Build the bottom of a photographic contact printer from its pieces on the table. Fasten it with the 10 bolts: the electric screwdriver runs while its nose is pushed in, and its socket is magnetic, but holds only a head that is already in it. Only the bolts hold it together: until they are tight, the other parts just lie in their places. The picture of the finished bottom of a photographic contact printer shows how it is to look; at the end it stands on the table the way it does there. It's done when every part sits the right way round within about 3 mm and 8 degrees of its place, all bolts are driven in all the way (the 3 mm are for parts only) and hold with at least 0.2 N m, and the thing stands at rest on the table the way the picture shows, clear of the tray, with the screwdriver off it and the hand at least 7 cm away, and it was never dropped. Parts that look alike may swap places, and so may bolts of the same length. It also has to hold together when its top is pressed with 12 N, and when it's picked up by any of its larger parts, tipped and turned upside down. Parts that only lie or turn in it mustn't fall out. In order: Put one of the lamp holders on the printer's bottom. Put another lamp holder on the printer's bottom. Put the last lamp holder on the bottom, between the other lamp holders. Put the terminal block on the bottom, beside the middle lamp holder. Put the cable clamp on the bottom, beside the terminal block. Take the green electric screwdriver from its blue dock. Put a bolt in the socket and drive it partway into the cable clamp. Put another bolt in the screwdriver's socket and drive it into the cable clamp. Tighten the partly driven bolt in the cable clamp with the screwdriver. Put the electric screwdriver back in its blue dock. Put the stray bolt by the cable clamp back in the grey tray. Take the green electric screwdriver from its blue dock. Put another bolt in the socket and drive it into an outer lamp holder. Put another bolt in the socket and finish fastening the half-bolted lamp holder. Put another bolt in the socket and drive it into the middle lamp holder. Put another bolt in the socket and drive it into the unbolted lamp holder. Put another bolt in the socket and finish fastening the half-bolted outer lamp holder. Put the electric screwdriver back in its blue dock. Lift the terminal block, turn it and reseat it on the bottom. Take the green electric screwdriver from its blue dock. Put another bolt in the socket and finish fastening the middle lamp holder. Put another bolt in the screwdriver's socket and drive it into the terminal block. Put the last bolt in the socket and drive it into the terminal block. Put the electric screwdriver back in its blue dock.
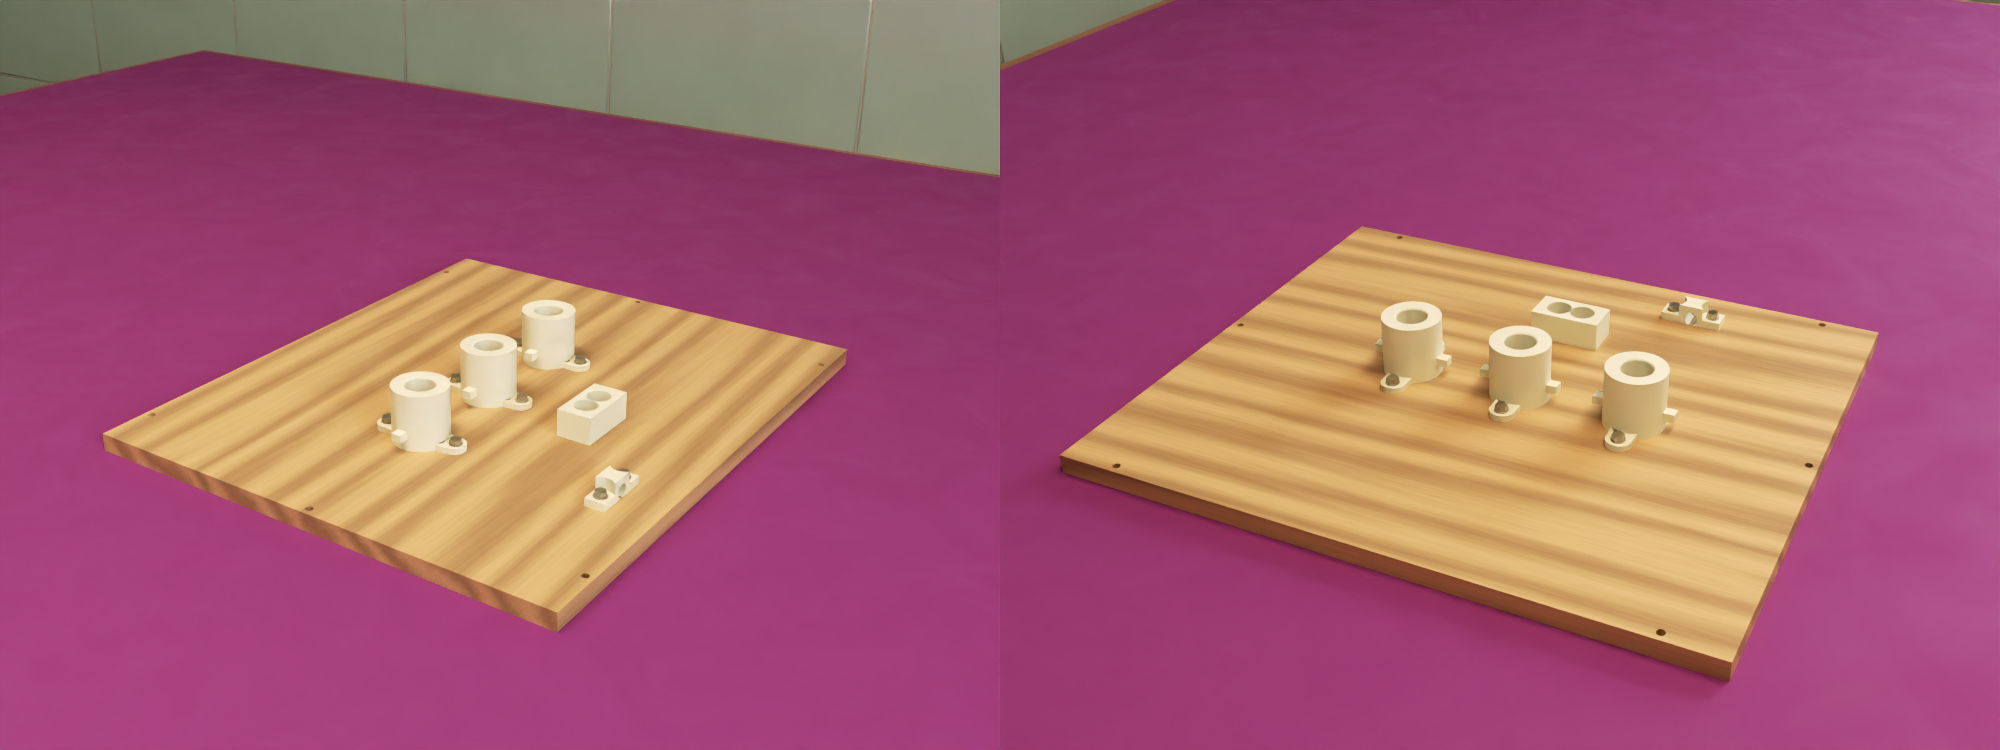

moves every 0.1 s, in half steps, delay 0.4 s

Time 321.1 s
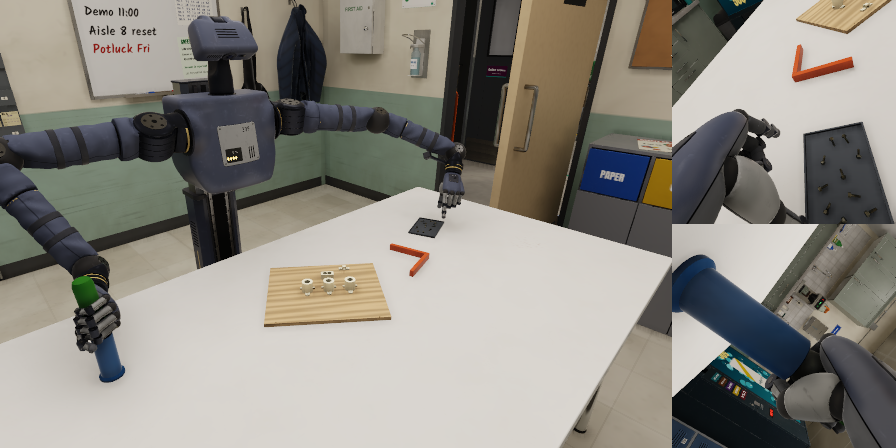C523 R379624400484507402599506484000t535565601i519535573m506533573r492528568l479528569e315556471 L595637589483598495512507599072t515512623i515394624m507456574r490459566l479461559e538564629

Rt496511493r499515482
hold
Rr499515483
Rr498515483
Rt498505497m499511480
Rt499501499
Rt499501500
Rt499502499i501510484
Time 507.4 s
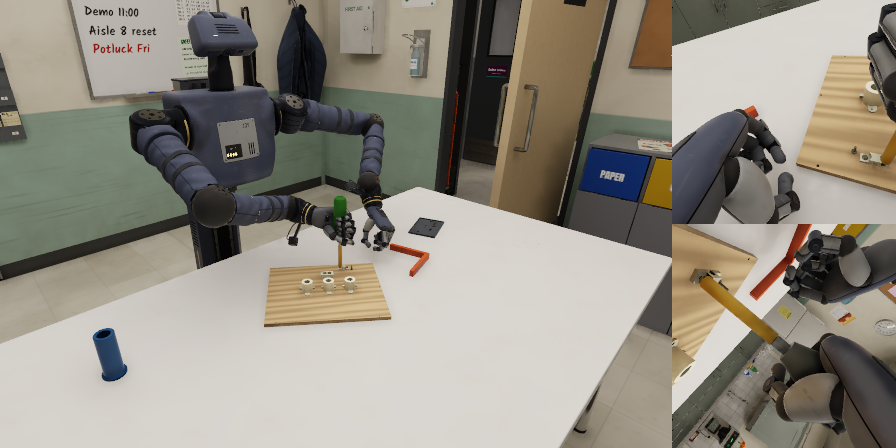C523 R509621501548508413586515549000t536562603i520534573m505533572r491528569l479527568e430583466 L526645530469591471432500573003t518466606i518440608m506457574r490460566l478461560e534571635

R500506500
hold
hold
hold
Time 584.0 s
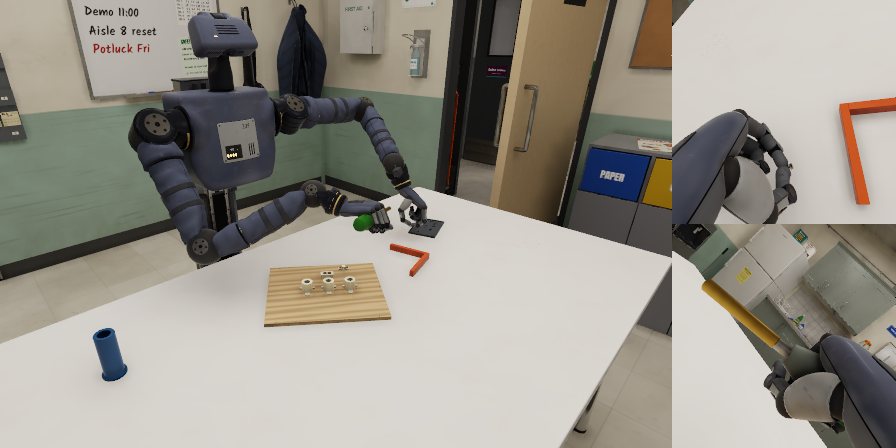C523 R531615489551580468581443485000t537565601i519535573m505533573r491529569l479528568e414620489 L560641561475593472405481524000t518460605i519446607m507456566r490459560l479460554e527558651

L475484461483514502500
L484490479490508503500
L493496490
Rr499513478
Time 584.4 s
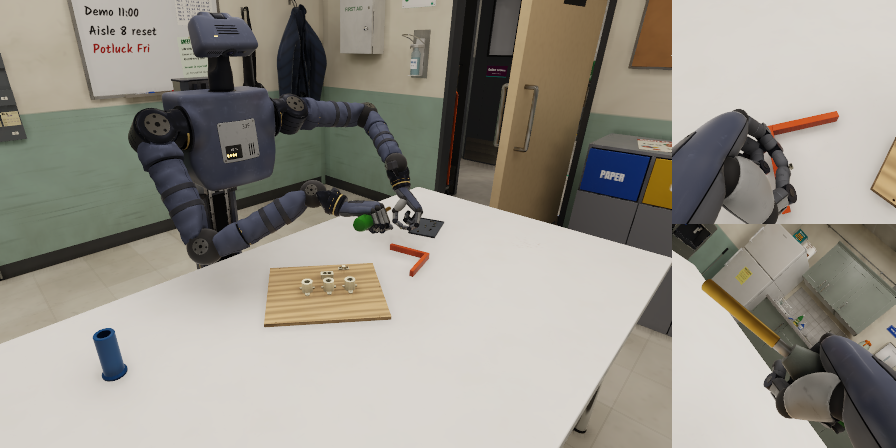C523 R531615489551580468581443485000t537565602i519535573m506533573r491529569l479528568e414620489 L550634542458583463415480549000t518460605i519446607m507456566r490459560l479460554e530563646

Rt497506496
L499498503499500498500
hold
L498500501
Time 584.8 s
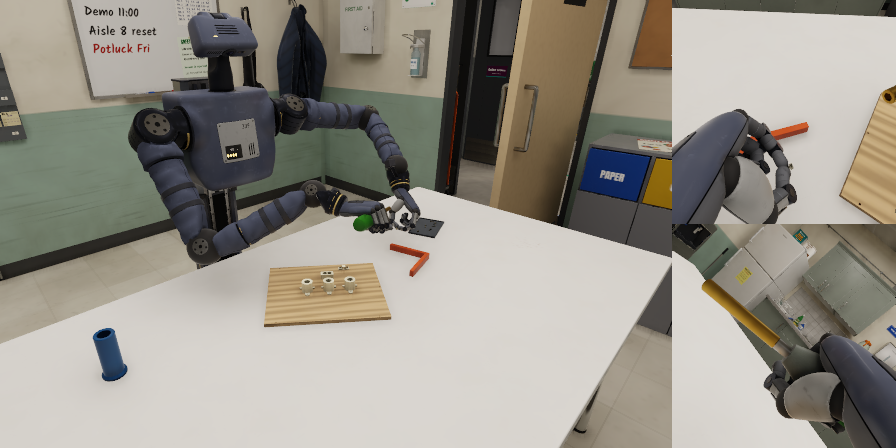C523 R531615489551580468581443485000t536565602i519535573m506533573r491529569l479528568e414620489 L546632536454579459420483557000t518460605i519446607m507456566r490459560l479460554e531565644

hold
hold
hold
Ri502511482
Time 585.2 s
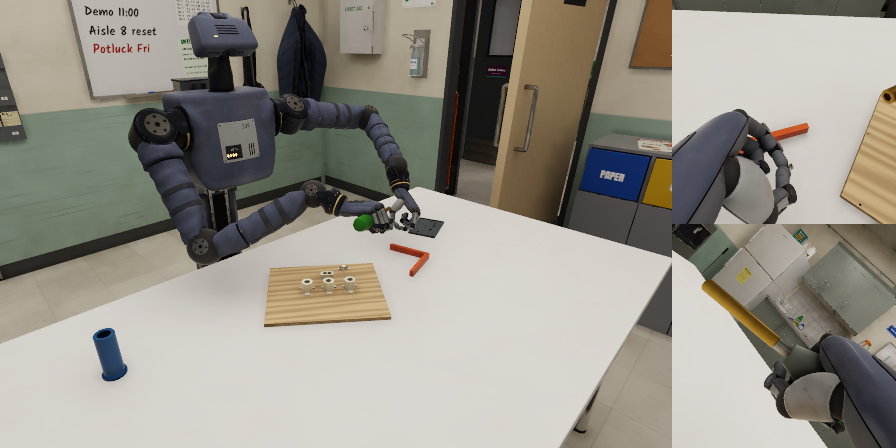C523 R531615489551580468581443485000t536565602i519535573m506533573r491529569l479528568e414620489 L546632536454579459420483557000t518460605i519446607m507456566r490459560l479460554e530564644

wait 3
Li500501500
hold
Rt498505497
hold
Li500502499
hold
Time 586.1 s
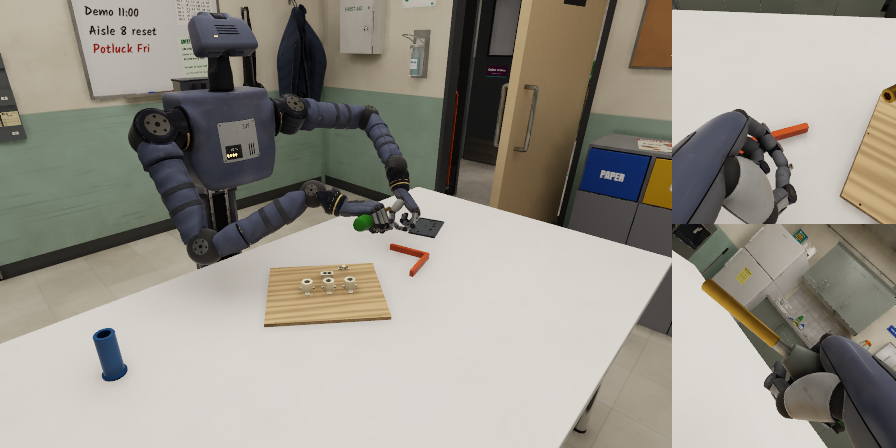C523 R531615489551580468581443485000t536565602i520535573m506533573r491529569l479528568e414620489 L546632536454579459420483557000t518460605i519446607m507456566r490459560l479460554e530564644

hold
hold
Rm499508480
Lt501498499
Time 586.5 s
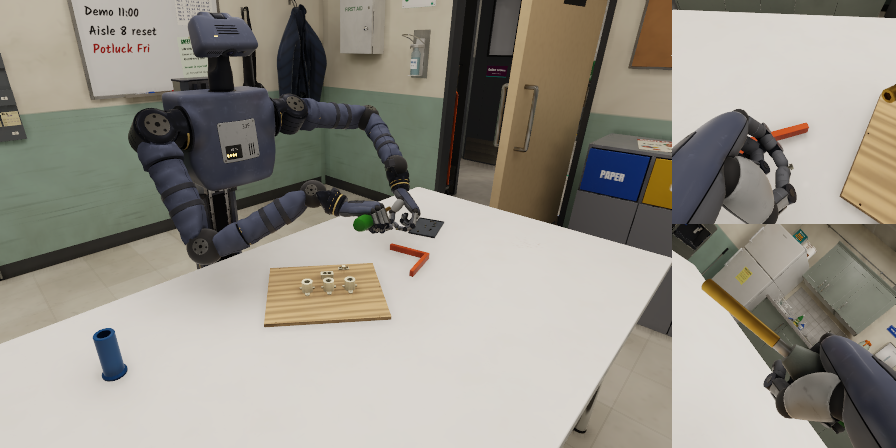C523 R531615489551580468581443485000t537565602i520534573m506533573r491529569l479528568e414620489 L546632536454579459420483557000t517460605i519446607m507456566r490459560l479460554e530564644

R499498503 L500500500501500502500
R501500506495500498500 L500500500505504506500
R505506513489500497500 L501500502509508513500
R510512524479502495500 L503500501516512523500
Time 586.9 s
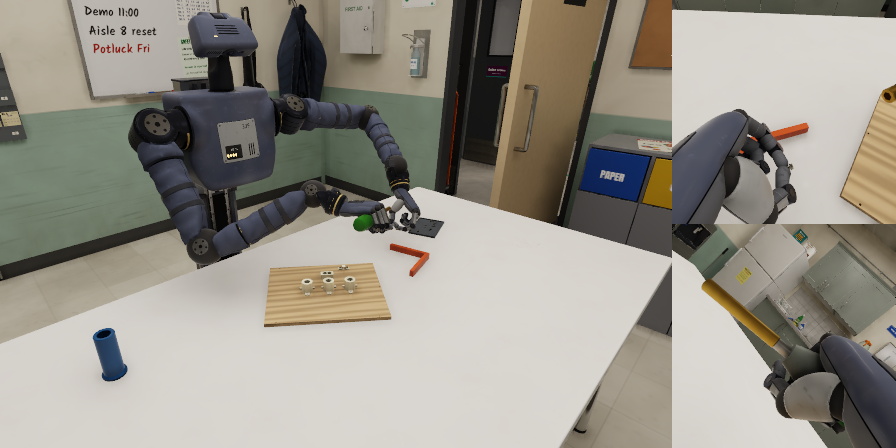C523 R531615489551580468581443485000t537565602i520535573m506533573r491529569l479528568e414620489 L546632536454579459420483557000t517460605i519446607m507456566r490459560l479460554e530564644

R516514535473502491500e508506520 L504500498520514530500
R518518540470502491500e511500512 L501498497517514527500e519512463
R518518540469502489500e515494508 L499498498513510520500
R515516537475502491500e515494508
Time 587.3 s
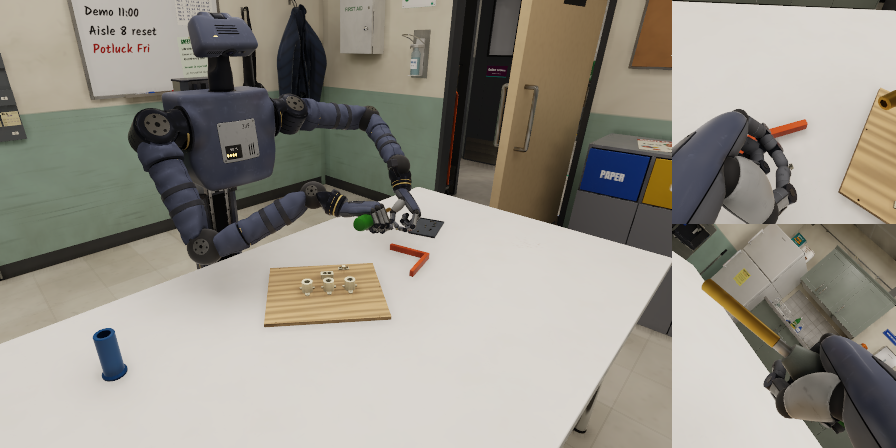C523 R531615490552578465580441487000t537565602i520535573m505533573r491529569l479528568e414621491 L546632536449578463422477559000t518460605i519446607m507456566r490459560l479460554e531565643

R511512530481502494500t497505497
R506508520490500498500e512494501 L498498501500500500500
R503502510496500500500e510490488
R501498502
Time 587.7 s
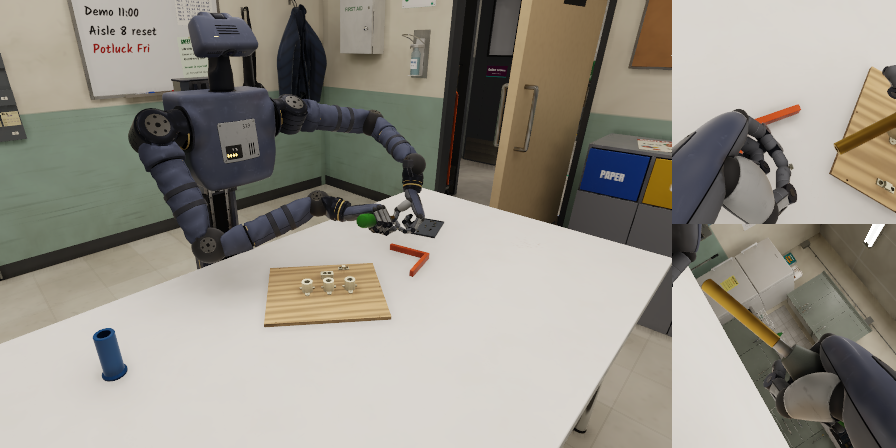C523 R536619497556565449575434499000t537565602i520535573m505533573r491529569l479528568e416621494 L546632536433570477434456561000t518460605i519446607m507456566r490459560l479460554e535568636

hold
R498498501m500508481
Ri501511482
hold
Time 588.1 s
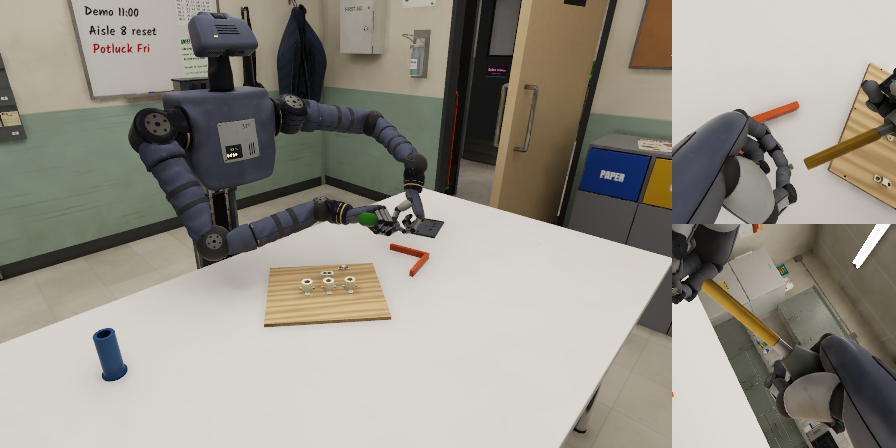C523 R537621501558558442573432505000t537565601i520535573m505533573r491529569l479528568e418620494 L546632537431570478435455561000t518460605i519446607m507456566r490459560l479460554e535568635

hold
Rt497505498
hold
hold
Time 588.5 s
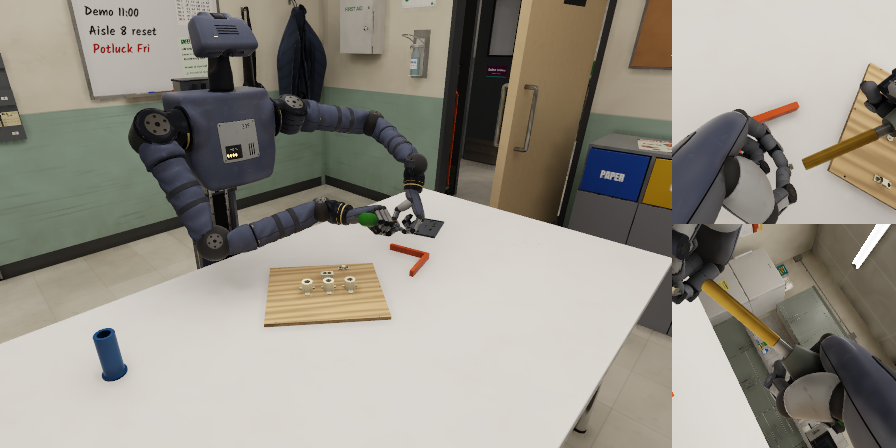C523 R538621501558558442573432505000t536565601i519535573m506533573r491529569l479528568e418620494 L546632536432570478435455561000t518460605i519446607m507456566r490459560l479460554e535568635

hold
hold
Rm499508481
hold
hold
Rt498506496
hold
Rr498512478
hold
hold
hold
Ri502511483m500508481
Rt497505497
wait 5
Rr499513478
hold
hold
Lt500498499
hold
hold
R499504498504498500500t498505497i502511482e500494491
R500516496509496500500e501490479
R503528492512496498500e497492477
R503538489517494498500
R503536494517494498500
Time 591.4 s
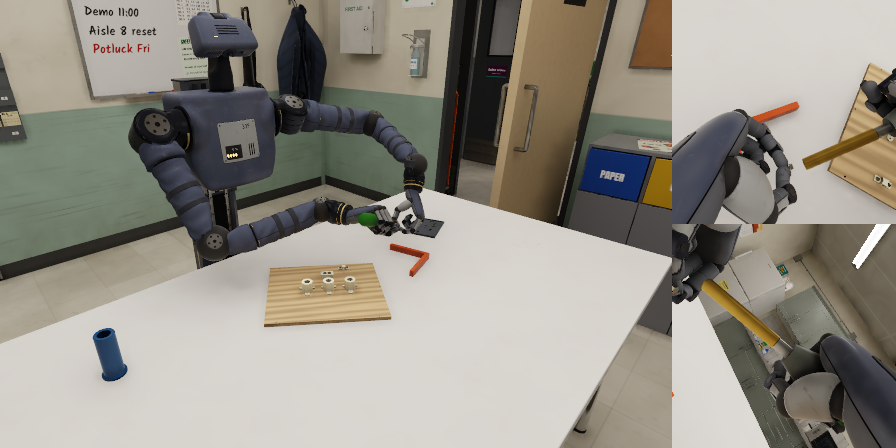C523 R538621501558558442573432505000t536565602i520535573m506533573r491529569l479528568e418620494 L546632536432570478435455561000t518460605i519446607m507456566r490459560l479460554e535568635

R502526499511496499500
R502512504504498500500
R505502504503500501500
hold
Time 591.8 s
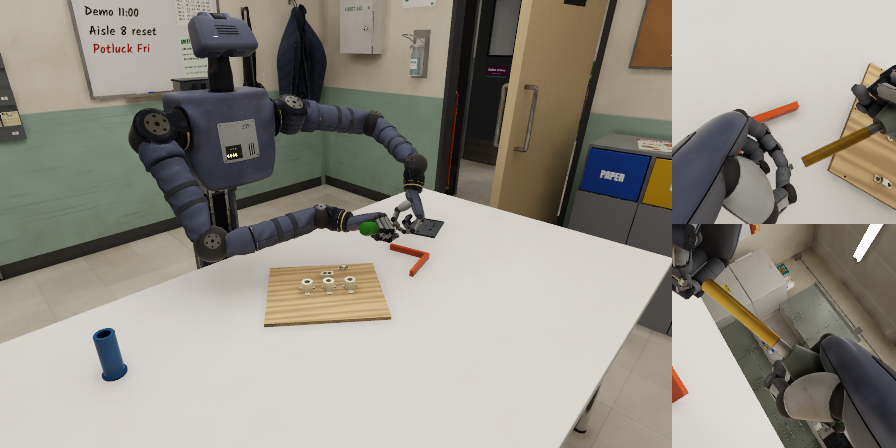C523 R538627500561561449571430501000t537565602i520535573m506533573r491529569l479528568e417619491 L546632536432570478435455561000t518460605i519446607m507456566r490459560l479460554e535568635

R501498502
hold
Rr498513478
hold
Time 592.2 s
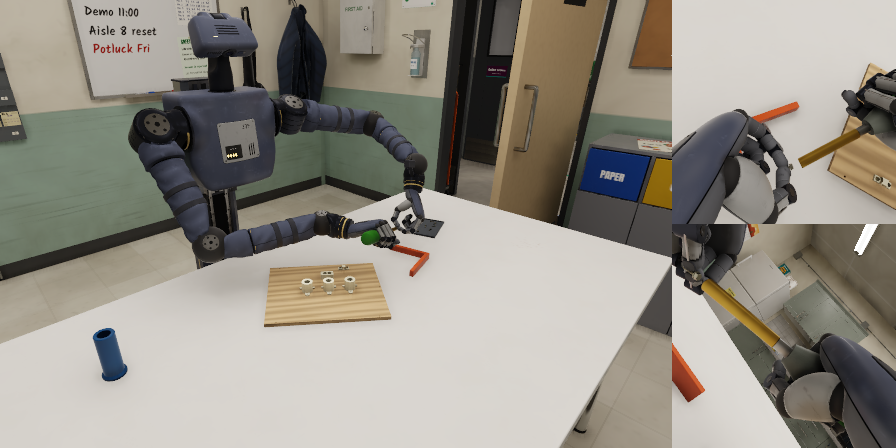C523 R539631500562563454571429499000t537565602i520535573m506533573r491529569l479528568e417620492 L546632536432570478435455561000t518460605i519446607m507456566r490459560l479460554e535568635

hold
hold
Rm499508481
hold
hold
hold
Ri501511482
hold
hold
hold
Rt497505497
hold
R498498501
R497498504t497505498m500508481
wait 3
Rl499512476
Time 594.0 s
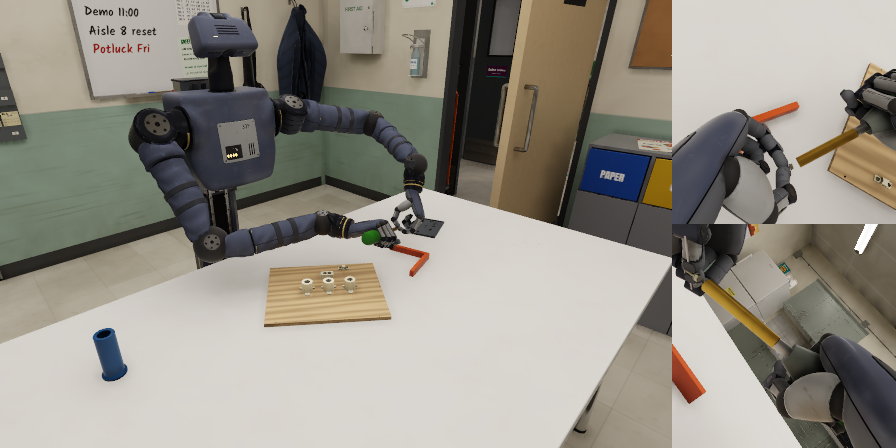C523 R540631501562563454571429499000t536565601i519535573m505533573r491529569l479528568e417620492 L546632536432570478435455561000t518460605i519446607m507456566r490459560l479460554e535568635

hold
Rr499513478
Rl498512476
Rt497506496i502511483
hold
hold
hold
Rt498505497
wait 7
R500500500
Rr498513478
hold
hold
hold
hold
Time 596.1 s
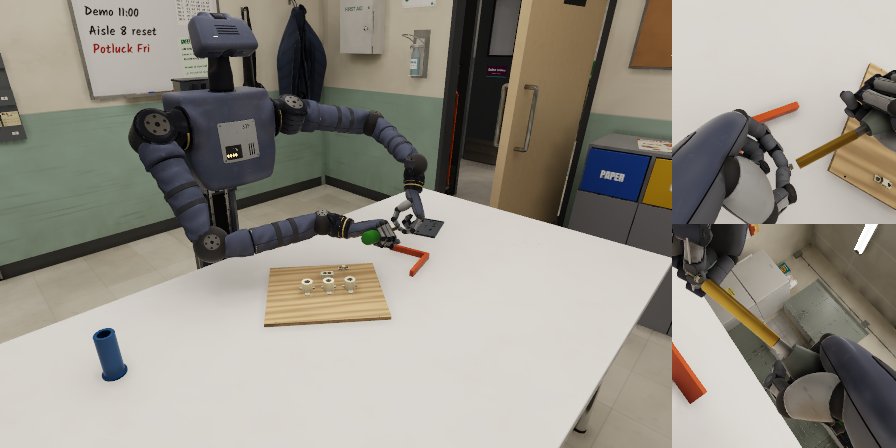C523 R540631501562563454571429499000t537565602i520535573m506533573r491529569l479528568e417620492 L546632536432570478435455561000t518460605i519446607m507456566r490459560l479460554e535568635

hold
Ri502511482
hold
hold
hold
Rm499508481
hold
hold
hold
hold
hold
hold
Rm500508481
hold
hold
hold
hold
hold
Rr499513478
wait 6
Ri501511483
hold
hold
Rm499508481
hold
R499498503e503494494
R501500506t497505498e509490491
R503500505
R502500508e509490491
Rt497505497
Rr498513479
Rm500508481 L501500502
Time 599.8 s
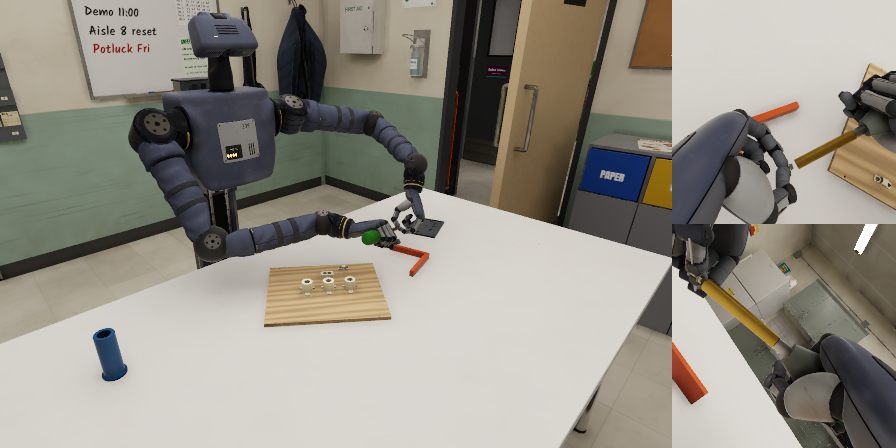C523 R540631501562563454571429499000t537565602i519535573m505533573r491529569l479528568e418619492 L546632536432570478435455561000t518460605i519446607m507456566r490459560l479460554e535568635

Ri502511482 L502500504
L504502507
Rt497505497 L506502512
L508504516
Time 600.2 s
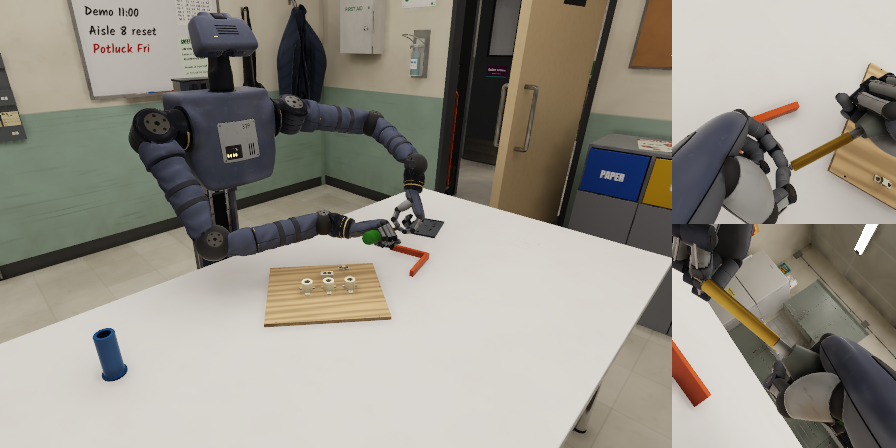C523 R540631502562563454571429499000t536565602i519535573m505533573r491529569l479528568e419618491 L546632536432570478435455561000t518460605i519446607m507456566r490459560l479460554e535568635

L509504518
L508504516
L506502512
L503500505
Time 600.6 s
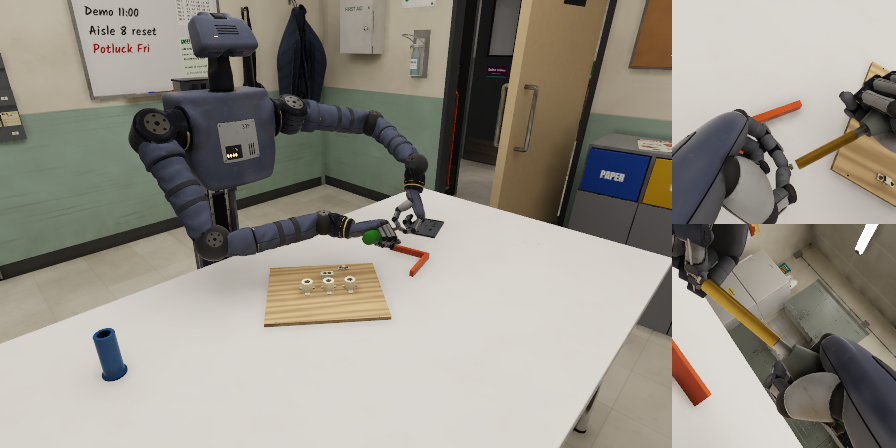C523 R540632502562563454571429499000t536565602i519535573m506533573r491529569l479528568e419618491 L547632538432570478435455561000t518460605i519446607m507456566r490459560l479460554e534568636

hold
hold
hold
hold
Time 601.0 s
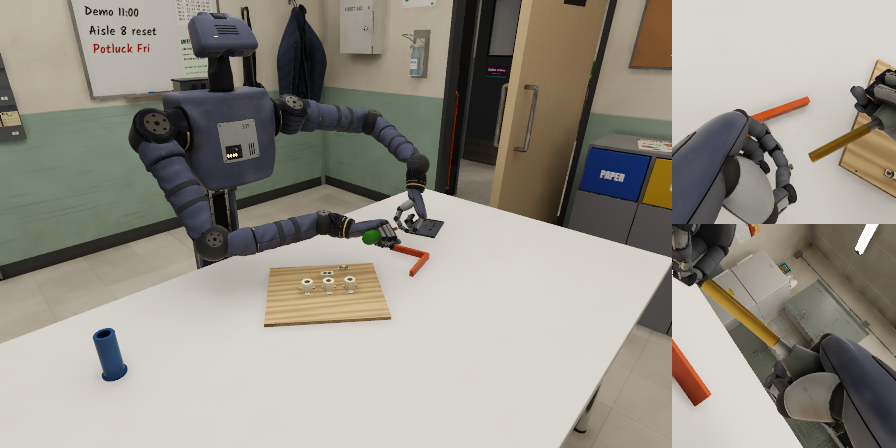C523 R540632502562563454571429499000t536565602i519535573m506533573r491529569l479528568e419618491 L549633541432570478435455561000t518460605i519446607m507456566r490459560l479460554e534567638

Rt498505497
R496486500496502502500
R492466497488504504500
R487450498482506505500
R486448498482506505500e511484486
R488460499487504505500
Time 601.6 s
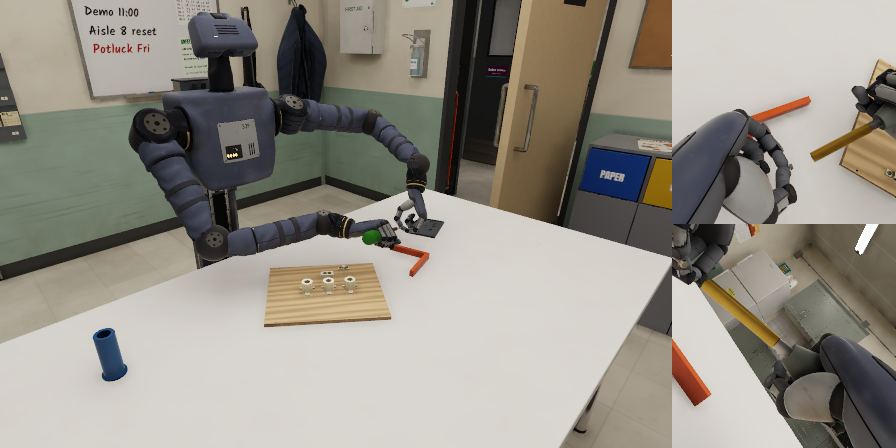C523 R540631502562563453571429499000t536565602i519534573m506533573r491529569l479528568e419618491 L549633541432570478435455561000t518460605i519446607m507456566r490459560l479460554e534567638

L496500497
R498496501 L494498492
L491494487
L490494485
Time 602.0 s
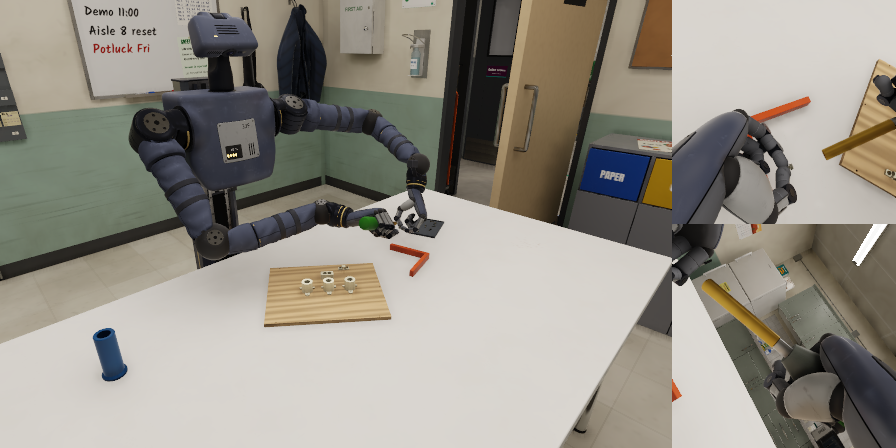C523 R538622501559558444572431504000t537565602i519534573m506533573r491529569l479528568e420616489 L549633541432570478435455561000t518460605i519446607m507456566r490459560l479460554e534567638

L489494483
L491496487
L493496490
Rr499513478 L495498496
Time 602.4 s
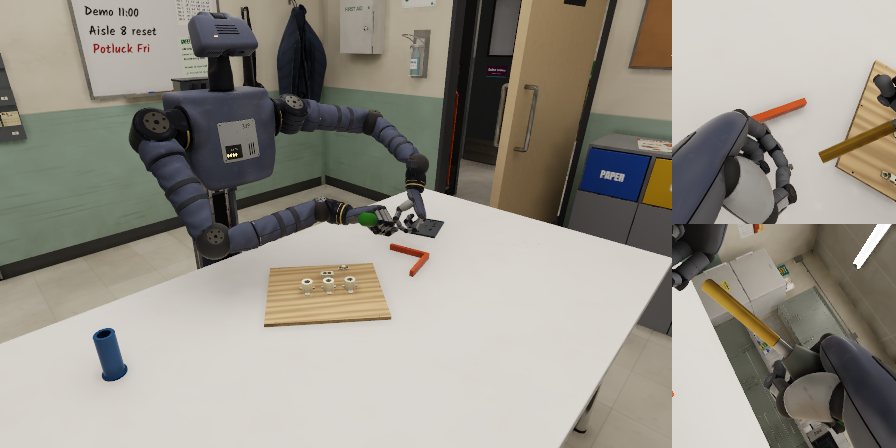C523 R537621501558558443573432505000t537565602i519534573m506533573r491529569l479528568e420615488 L547632539431570478435455561000t518460605i519446607m507456566r490459560l479460554e534568637

hold
hold
Ri502511483
hold
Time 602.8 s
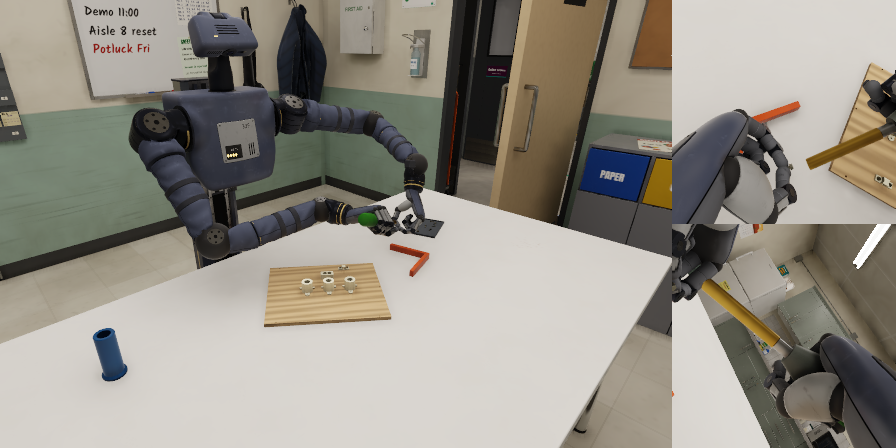C523 R537621501558558443573432505000t537565602i519534573m506533573r491529569l479528568e420615488 L546632537432570478435455561000t518460605i519446607m507456566r490459560l479460554e535568635

Li500501500
Rt497505497m499508481
hold
Lt500497499
Li500502499
Rr498513479 Lt501497499
hold
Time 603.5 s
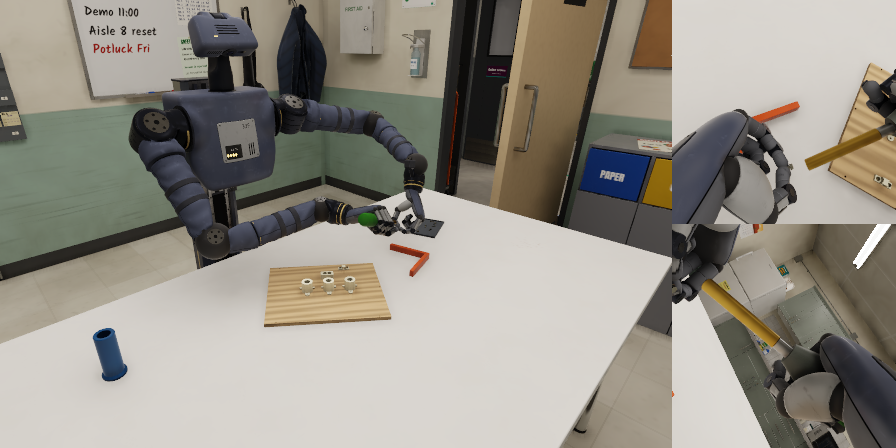C523 R537621501558558443573432505000t537565602i520535573m505533573r491529569l479528568e420615488 L546632537432570478435455561000t518460605i519446608m507456566r490459560l479460554e535568635

hold
hold
hold
hold
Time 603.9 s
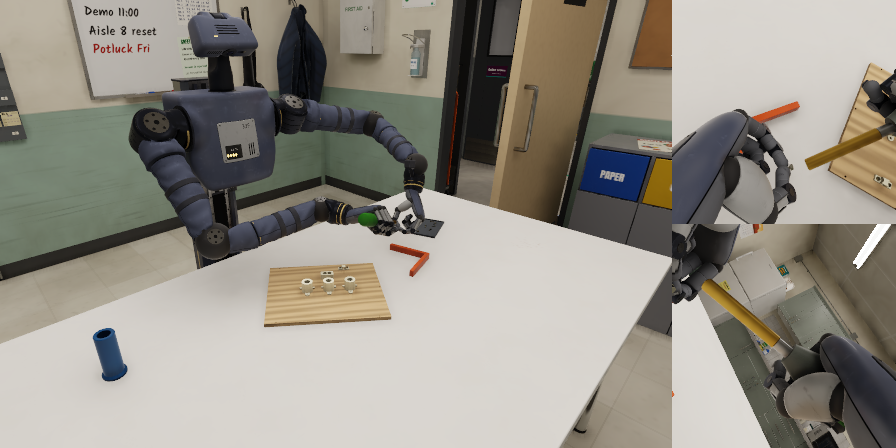C523 R537621501558558443573432505000t537565602i520535573m505533573r491529569l479528568e420615488 L546632537432570478435455561000t517459605i519446608m507456566r490459560l479460554e535568635

Rm500508481
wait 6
Rr499513479
hold
hold
Lt500498499
hold
hold
hold
hold
hold
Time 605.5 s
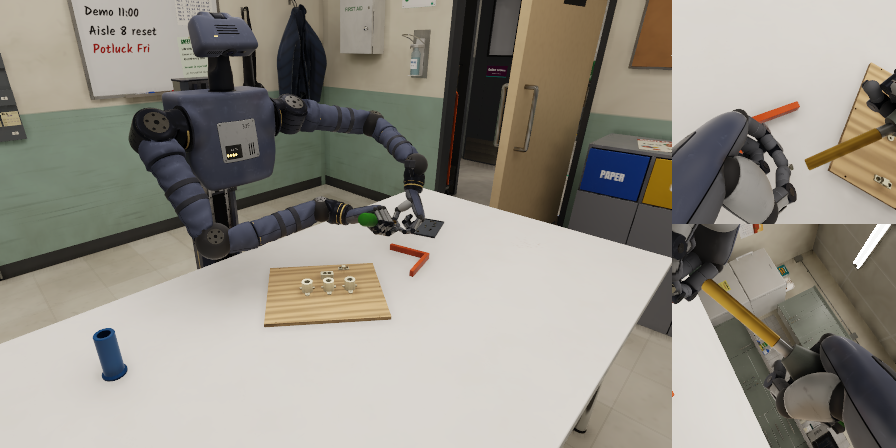C523 R537621501558558443573432505000t537565602i520535573m506533573r491529569l479528568e420615488 L546632537432570478435455561000t518459605i519446608m507456566r490459560l479460554e535568635

hold
R500502500503500501500
R502514499508498498500
R505530497514496497500i501511482
R506544495520494499500 Li501503498
R507546496521494498500
R508532498515496499500r498513479
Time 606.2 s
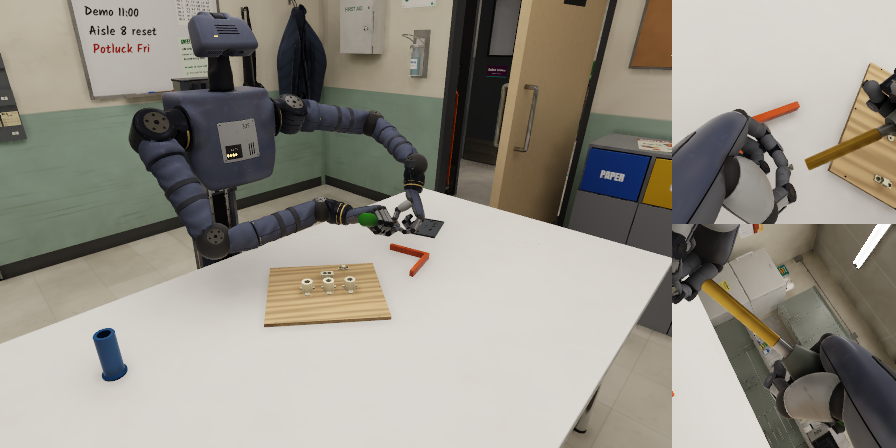C523 R537621501558558443573432505000t537565602i520535573m506533573r491529569l479528568e420615488 L546632537432570478435455561000t518459605i519446608m507456566r490459560l479460554e535568635

R506518503509496500500
R504506507504498500500m499508481
hold
Rt498504498
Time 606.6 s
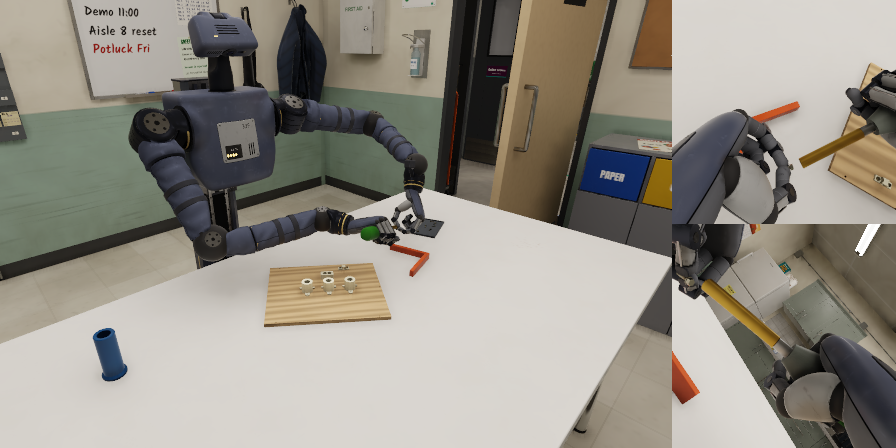C523 R539630501561563453571430499000t536565602i519535573m506533573r491529569l479528568e418618489 L546632537432570478435455561000t518459606i519446608m507456566r490459560l479460554e535568635

R500498500i502511482
Rl499512476
hold
hold
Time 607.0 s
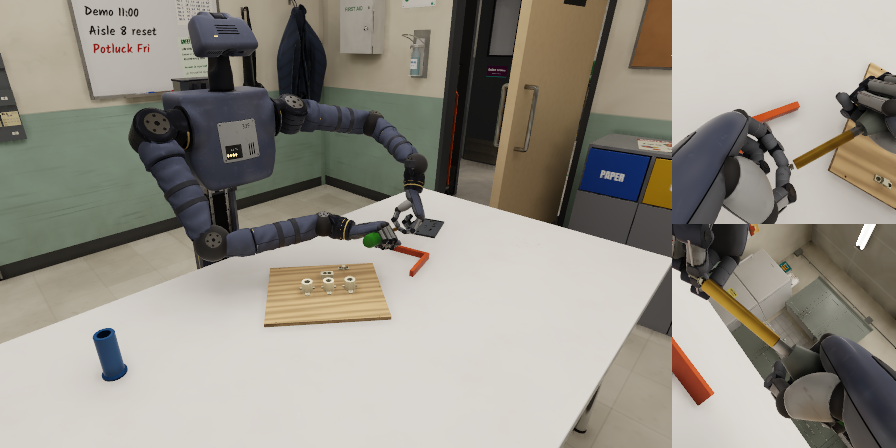C523 R540633502563565457571429497000t536565602i519535573m505533573r491529569l479528568e418618491 L546632537432570478435455561000t518459606i519446608m507456566r490459560l479460554e535568635

hold
Rl498512476 Lt501498499
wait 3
Rm500508481
hold
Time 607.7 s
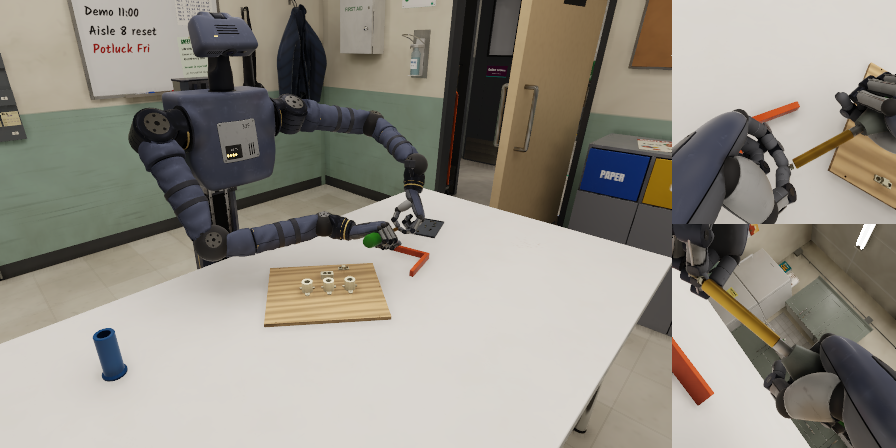C523 R540633501563565456571429497000t537565602i519534573m505533573r491529569l479528568e418618491 L546632537432570478435455561000t518459606i519446608m507456566r490459560l479460554e535568635

hold
hold
Rt497505497
hold
Ri502511483
hold
R498496501
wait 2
R498498501
Rr499513479
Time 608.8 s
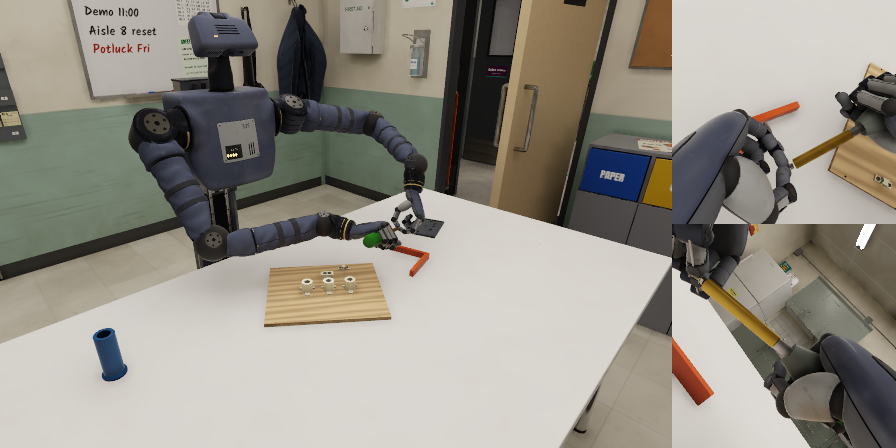C523 R540633501563565456571429497000t536565602i520535573m505533573r491529569l479528568e418618491 L546632537432570478435455561000t518459606i519446608m507456566r490459560l479460554e535568635

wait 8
Rt498504498
hold
hold
Rt497505498
Li500502499
hold
R498500501
hold
Rr498513479
Rt497505497
